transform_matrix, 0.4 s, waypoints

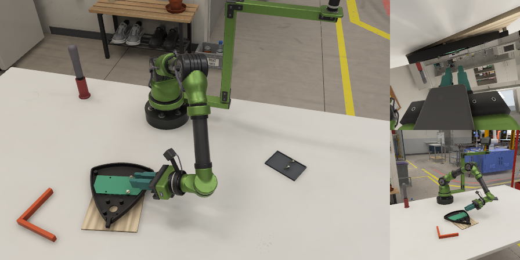R 392 31 76, -10 -95 -30, 99 -13 10, 17. Camera 1006 356 878, -72 -18 -67, -24 97 0
matrix: 0.135 0.986 -0.097 0.392 0.288 -0.133 -0.948 0.031 -0.948 0.100 -0.302 0.076; gripper: 0.017

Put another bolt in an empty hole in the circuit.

matrix: 0.537 0.838 -0.094 0.352 0.367 -0.332 -0.869 0.107 -0.759 0.432 -0.487 0.093; gripper: 0.021
